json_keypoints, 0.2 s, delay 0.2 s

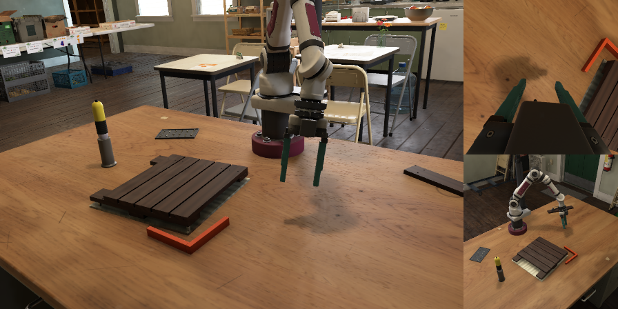R 330 267 98, 29 0 -96, 49 -86 15, 62. Camera 1049 673 506, -71 -59 -38, -62 78 -7
{"arm": {"points": [294.7, 266.2, 213.1, 309.3, 301.6, 92.2, 349.8, 231.4, 104.3]}}

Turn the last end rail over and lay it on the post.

{"arm": {"points": [233.1, 330.2, 209.9, 247.2, 379.9, 94.1, 299.0, 316.9, 102.4]}}
